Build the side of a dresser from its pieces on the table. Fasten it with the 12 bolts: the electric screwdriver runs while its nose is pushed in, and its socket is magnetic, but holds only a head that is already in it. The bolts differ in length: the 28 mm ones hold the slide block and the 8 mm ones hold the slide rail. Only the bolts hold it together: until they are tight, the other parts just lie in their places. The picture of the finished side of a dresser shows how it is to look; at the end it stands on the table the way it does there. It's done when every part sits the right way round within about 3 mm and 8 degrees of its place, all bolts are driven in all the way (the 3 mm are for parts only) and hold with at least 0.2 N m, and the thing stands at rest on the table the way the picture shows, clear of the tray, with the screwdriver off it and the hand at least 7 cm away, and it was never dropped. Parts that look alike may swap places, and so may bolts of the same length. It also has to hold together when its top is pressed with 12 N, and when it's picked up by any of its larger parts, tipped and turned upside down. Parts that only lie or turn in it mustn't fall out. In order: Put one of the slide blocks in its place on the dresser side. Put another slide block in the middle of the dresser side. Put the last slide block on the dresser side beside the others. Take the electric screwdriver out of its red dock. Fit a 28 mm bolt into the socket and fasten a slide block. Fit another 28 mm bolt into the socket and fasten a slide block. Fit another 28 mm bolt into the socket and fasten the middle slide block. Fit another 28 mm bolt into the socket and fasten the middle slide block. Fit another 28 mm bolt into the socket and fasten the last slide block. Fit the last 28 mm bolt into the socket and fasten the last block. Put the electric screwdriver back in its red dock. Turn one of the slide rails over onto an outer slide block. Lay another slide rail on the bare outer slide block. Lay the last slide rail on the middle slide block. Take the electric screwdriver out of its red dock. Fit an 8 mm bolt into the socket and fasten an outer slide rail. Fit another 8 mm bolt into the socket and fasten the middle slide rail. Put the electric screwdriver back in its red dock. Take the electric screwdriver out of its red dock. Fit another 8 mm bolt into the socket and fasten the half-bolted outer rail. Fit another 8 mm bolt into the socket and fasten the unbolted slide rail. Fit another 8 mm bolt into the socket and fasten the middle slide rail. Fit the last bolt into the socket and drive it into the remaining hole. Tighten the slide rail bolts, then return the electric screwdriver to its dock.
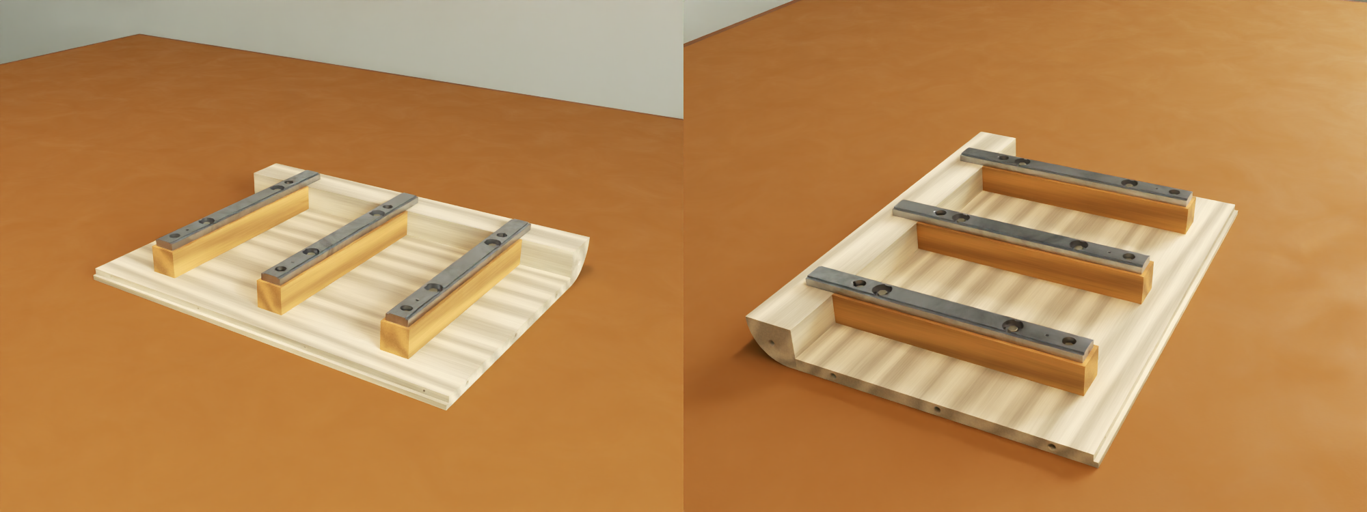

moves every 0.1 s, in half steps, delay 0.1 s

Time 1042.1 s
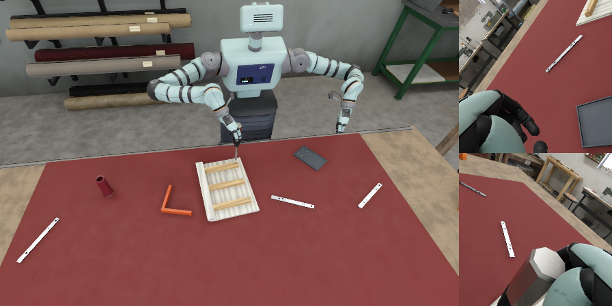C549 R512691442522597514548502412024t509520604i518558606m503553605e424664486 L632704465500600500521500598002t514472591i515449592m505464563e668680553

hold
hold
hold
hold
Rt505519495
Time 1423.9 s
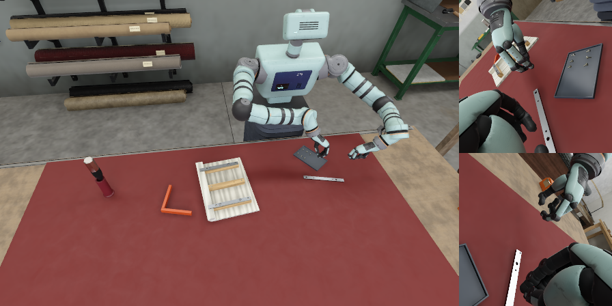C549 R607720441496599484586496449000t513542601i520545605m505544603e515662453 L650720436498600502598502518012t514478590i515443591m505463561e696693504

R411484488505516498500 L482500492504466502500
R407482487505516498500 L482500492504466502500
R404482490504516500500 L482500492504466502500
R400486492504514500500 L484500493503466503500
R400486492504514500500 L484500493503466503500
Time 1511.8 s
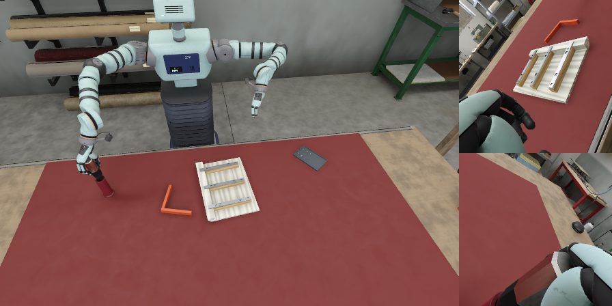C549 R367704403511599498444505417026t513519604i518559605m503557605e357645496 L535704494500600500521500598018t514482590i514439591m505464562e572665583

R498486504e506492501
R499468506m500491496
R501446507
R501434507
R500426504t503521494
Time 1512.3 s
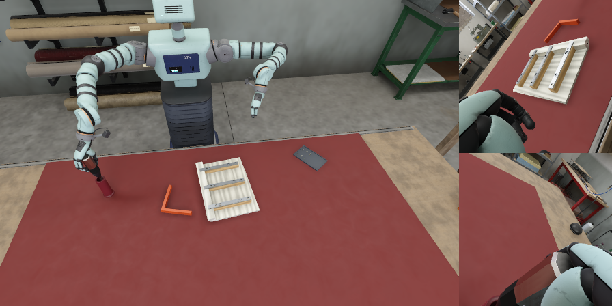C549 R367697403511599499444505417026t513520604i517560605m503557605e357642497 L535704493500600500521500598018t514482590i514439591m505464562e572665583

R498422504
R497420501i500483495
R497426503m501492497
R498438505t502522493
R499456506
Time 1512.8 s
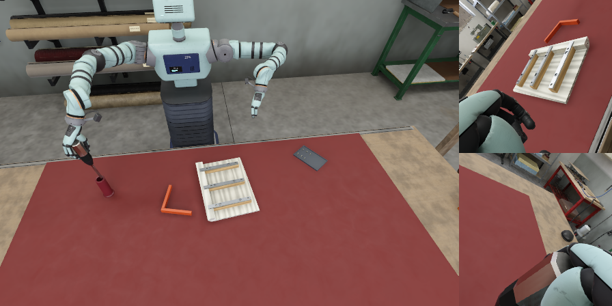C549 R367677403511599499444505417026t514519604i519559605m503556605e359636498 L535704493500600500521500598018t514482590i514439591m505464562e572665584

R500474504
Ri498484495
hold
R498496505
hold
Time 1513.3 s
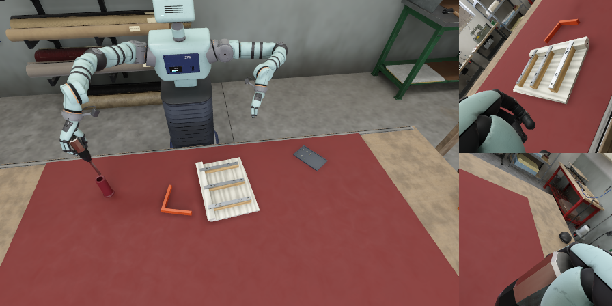C549 R367673403511599499444506417026t514519604i518559605m503556605e361635498 L535704493500600500521500598018t514482590i514439591m505464562e572665583

Rt501522493
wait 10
Rt501522493
hold
hold
hold
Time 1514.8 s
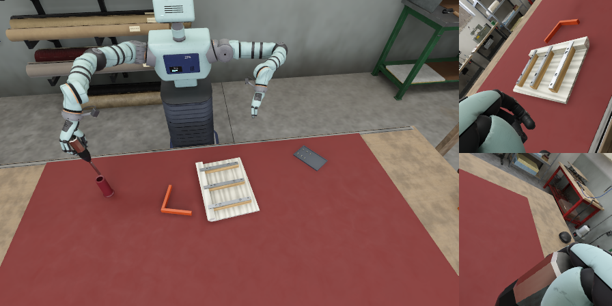C549 R367673403511599499444506417026t513519604i517559605m503556605e361635498 L535704493500600500521500598018t514482590i514439591m505464562e572665583

hold
hold
hold
hold
Rt501522493
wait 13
Rm501493498
hold
hold
Rt501522493
hold
hold
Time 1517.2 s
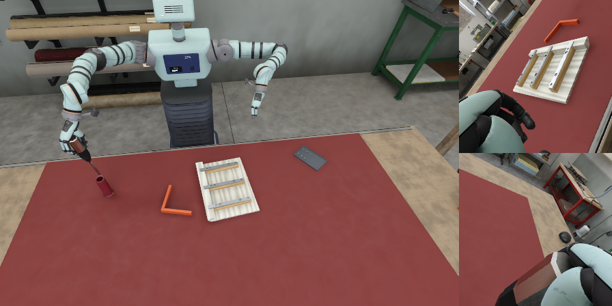C549 R367673403511599499444506417026t513519604i517559605m504556605e361635498 L535704493500600500521500598018t514482590i514439591m505464562e572665583

hold
B501502500
B504507500
B508515500
B512522501
B516529501
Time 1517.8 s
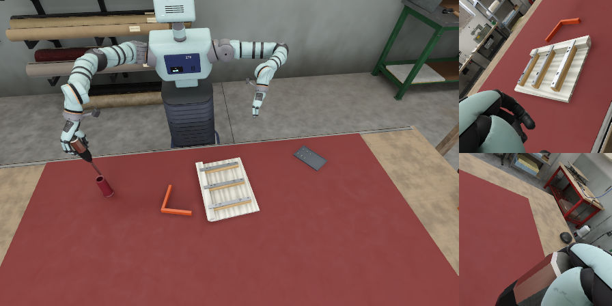C549 R369673402512599499444506417026t513519604i517559605m504556605e365635496 L537704493501600500521500598018t514482590i514439591m505464562e576665582

B519536501
B522542501
B525547501
B528552501
B530555501
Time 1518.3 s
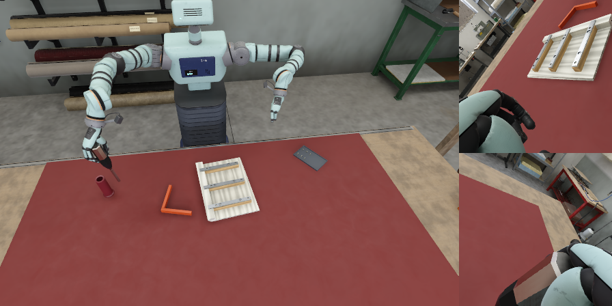C549 R392673394512599499445506417026t512519604i517559605m504556605e387635488 L560704485500600500521500598018t514482590i514439591m505464562e598665575

B531558502
B532560502
B533561501
R499492506 B533562501
B532561502
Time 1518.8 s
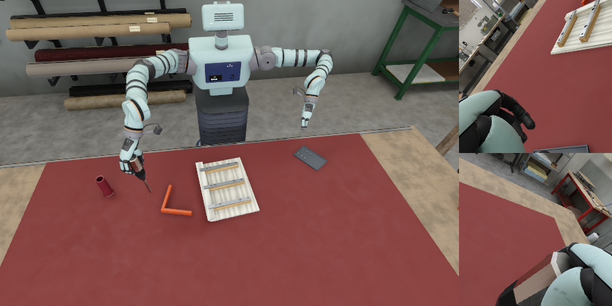C549 R428673381511599499445506417026t512519604i517559605m504556605e422635475 L596704473500600500520500598018t514482590i514439591m505464562e632665563

B532559502
B531556501
B528552501
B526548501
B523543501
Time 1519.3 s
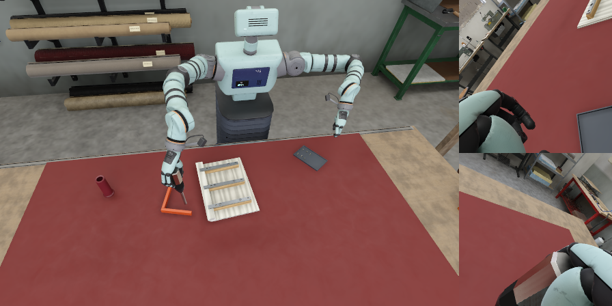C549 R464673368511599499446505416026t512519604i517559605m504556605e456635463 L631705461500600500520500598018t514482590i514439591m505464562e666665552

B520538501
B517532501
B513525501
B509517500
B505509500
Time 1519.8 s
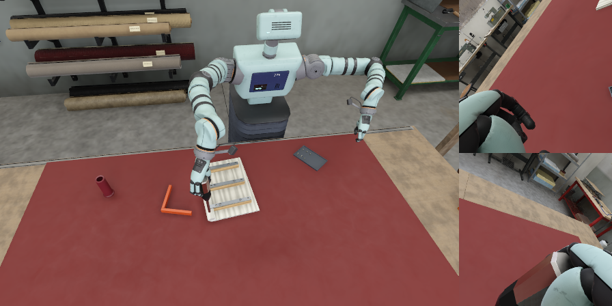C549 R486673361511599499446505416026t513519604i517559605m504556605e477635456 L652705454500600500520500598018t514482590i514439591m505464562e687665545

hold
hold
hold
hold
Rt502522494m500492497
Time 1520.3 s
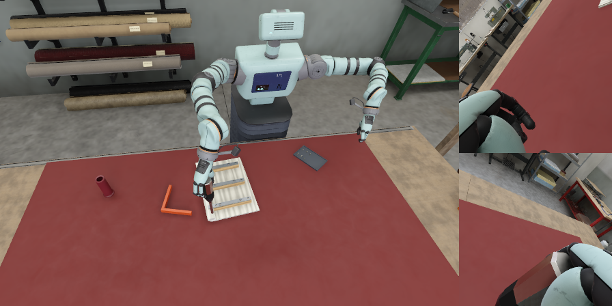C549 R487673360511599499446506416026t512519604i517559605m504556605e480635455 L653704454500600500520500598018t514482590i514439591m505464562e689665544

hold
hold
Rt502522493
hold
hold
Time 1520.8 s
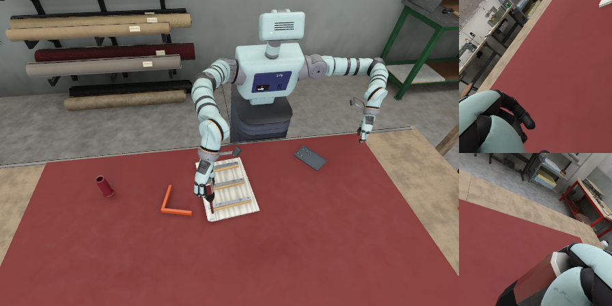C549 R487673360511599499446506416026t513519604i517559605m503556605e480635454 L654704454500600500520500598018t514482590i514439591m505464562e689665544

hold
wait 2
R499496506501500498500 L498496505500502500500t500496500i500504500
R503502512502502495500 L493498506500506500500t501490500i501510500
R507510519505506489500 L489502504499512502500t500498500i500501500
R512520527508508482500 L485504504500520504500t500496499i500503499m500500498
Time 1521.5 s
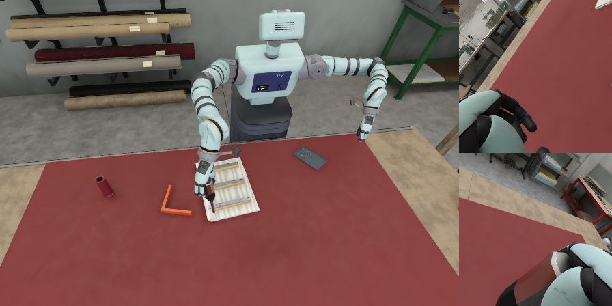C549 R488674361514599501445508417026t513519604i517559605m503556605e479635455 L653704454500600500523500597010t514477591i514445591m505464562e689665544

R516528533511510476500 L479508504502526505500t501495497i501504497m500500497
R518534539512512473500 L472512505502532505500t501493497i501507497
R519536541513514471500 L468512503500534504500m500500497
R520538544514516469500 L469512501503534503500t500496499i500504499m500500497
R520538544514516469500 L469514501503534503500t500497500i500503500
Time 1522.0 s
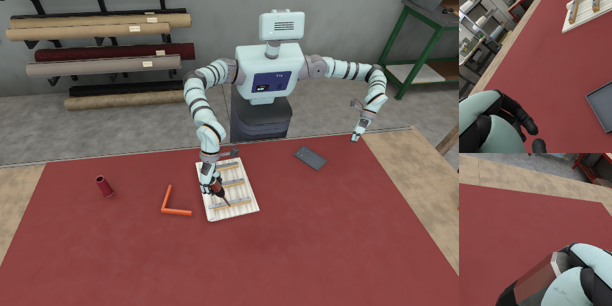C549 R494684370538592507441530425026t513520604i517559605m503556605e471635457 L646708454496600502549500587001t515470588i516450588m505464558e689672541

R520540544511516470500 L469514501502534505500t500497500m500500497
R521540547511516470500 L470512504502534505500t500497500i500503500
R522538549511518470500 L469512506505536504500t499504503i499498503m500500502
R523536552511518472500e470506517 L467512505505536504500i499497503m500501504
R520534553512518473500 L468512503503534503500t500504502m500501504
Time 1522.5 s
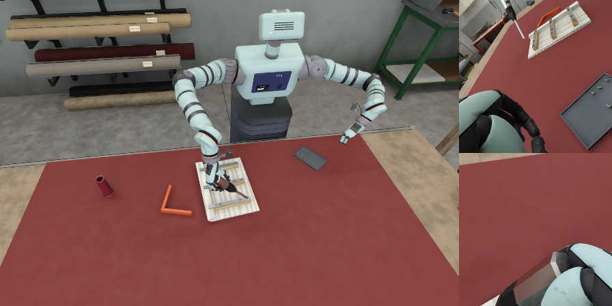C549 R501696382563578508441554439026t512520604i517559605m503556605e460638462 L637712455493600507575500566000t515469589i516452590m505464557e687680533

R520532553512520473500 L470512504505534504500m500501503
R524524555511520472500 L472510503505534502500m500500502e478518461
R526530560511520472500e470510517 L472514505504534502500
R523534561509520471500 L469514506504534502500m500499501
R524550559510520474500 L467518505505534502500m500499501
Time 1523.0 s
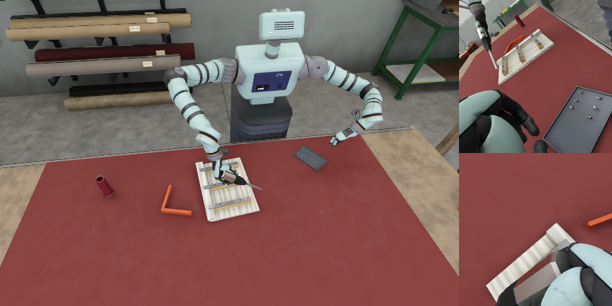C549 R509705396581558501448573456026t512520604i517559605m503556605e451638469 L629717455494599514592500538001t515471590i515450592m505465561e683686523

R528558554509520475500 L470514499505534502500m500499501
R530560551508518477500 L470514499504534500500m500499501
R525554546507516479500 L468514503504534500500
R518544537505512485500 L469514506504534500500
R511526525504508491500 L469512506504534500500
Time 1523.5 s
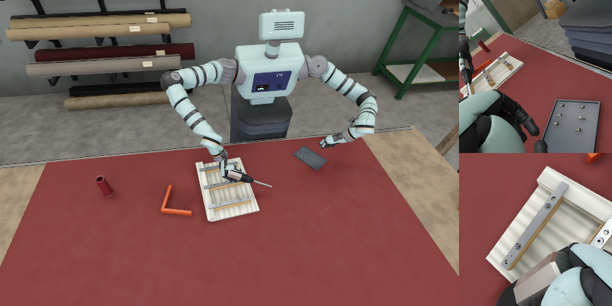C549 R517720409591540489458586469025t512520604i517559605m503556605e445644471 L621722456499598520600500506002t515471590i515450592m505463562e677690511

R505510513 L470510504504534500500
R501502507 L470512504504534500500
L468516503505534498500
R501496503 L471516502505532498500
L475518502504528500500
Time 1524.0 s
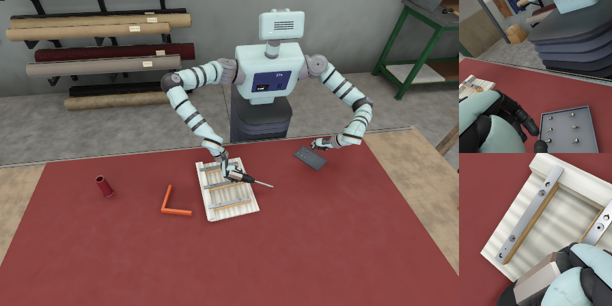C549 R518723411592538488460587472025t512520604i517559605m503556605e446646471 L613727456507597524596500473002t515471590i515450592m505463562e669692500

L481526503503520499500
L490528502501512498500
L497520503
L501512503
L503506503
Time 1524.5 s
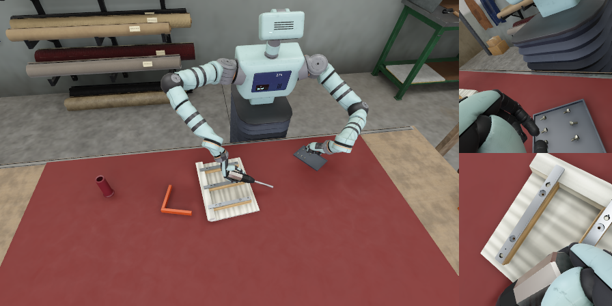C549 R518723411592538488460587472025t512520604i517559605m503556605e446646471 L609733456511596525592500461002t515471590i515450592m505463562e663695494

L501500503
hold
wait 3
Ri500483495
hold
hold
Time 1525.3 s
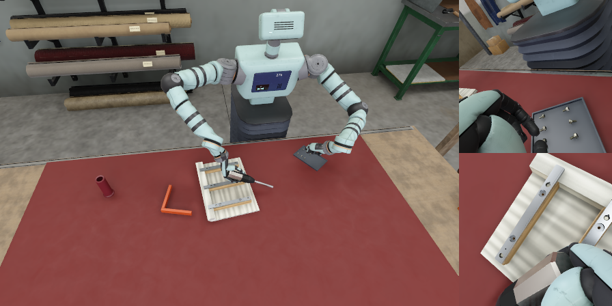C549 R518723411592538488460587472025t512520604i518559605m503556605e446646471 L609734456511596525592500461002t515471590i515450592m505463562e663695495

hold
hold
hold
hold
Rt503521494m501492497
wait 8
Ri498483494
hold
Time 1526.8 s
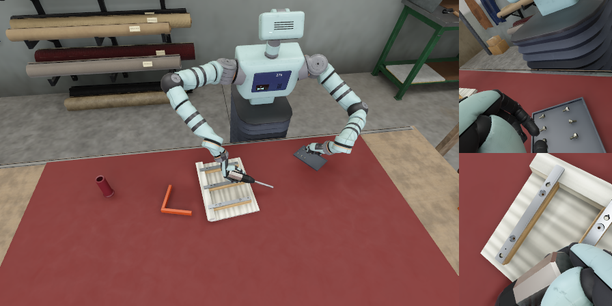C549 R518723411592538488460587472025t513520604i518559605m503556605e446646471 L609734456511596525592500461002t515471590i515450592m505463562e663695495

hold
hold
Ri500483495
hold
hold
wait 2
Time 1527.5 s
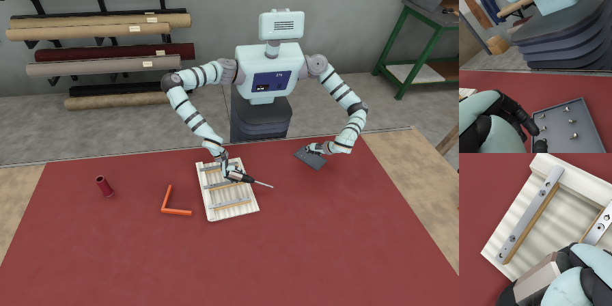C549 R518723411592538488460587472025t513520604i517560605m503556605e446646471 L609734456511596525592500461002t515471590i515450592m505463562e663695495

L499500506
L500506511500502500500
L501514518499506502500
L504524526499508502500e499524513
Re507498494 L504530530500508500500
L500532529500508500500
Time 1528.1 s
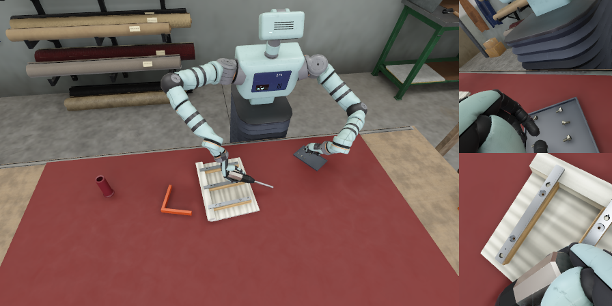C549 R518723411592538488460587472025t513520604i517560605m503556605e446646471 L610738460511596525591500458002t515471590i515450592m505463562e664698497

L499528522500506500500
L499524517500504500500
L500516509
L502512505
L501508503
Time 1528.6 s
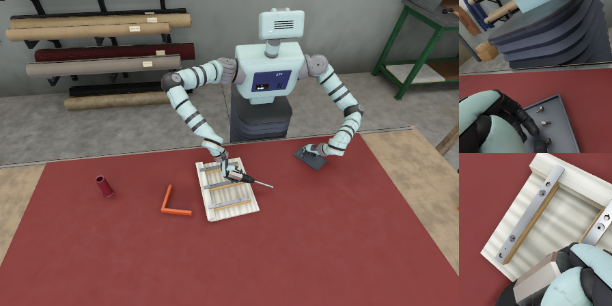C549 R518723411592538488460587472025t513520604i517560605m503556605e446645470 L610746464512596524588500453002t515471590i515450592m505463562e663703501

L502504501
hold
hold
Lt500497500i501504500
Lt500496500i501505500
hold
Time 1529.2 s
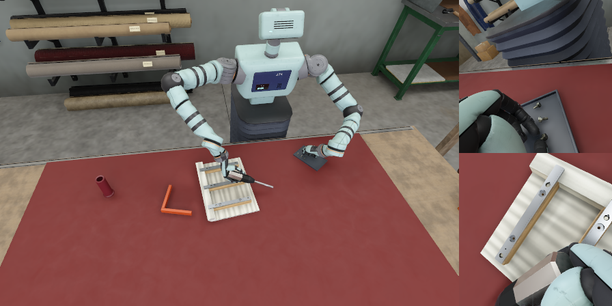C549 R518723411592538488460587472025t513520604i517560605m503556605e446645470 L610747464512596524588500453001t515471590i515451592m505463562e662704501

Rt501521494 Lt499497501i500505500
Lt499497501
hold
Lt500500499i500502499
L498496504t501498497i501504497m500500498
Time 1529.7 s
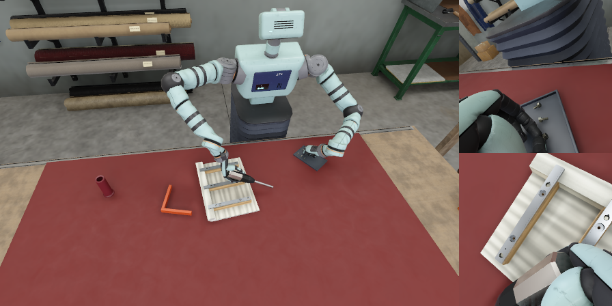C549 R518723411592538488460587472026t513520604i518560605m503556605e446645470 L610747464512596524588500453000t515467591i516456592m505463562e662703501

L498492504m500500497
L503490503t501495497i501505497
L503488503t500494498m500500497
L501484503t500493497i501505497
L502484501i501506497m500500497
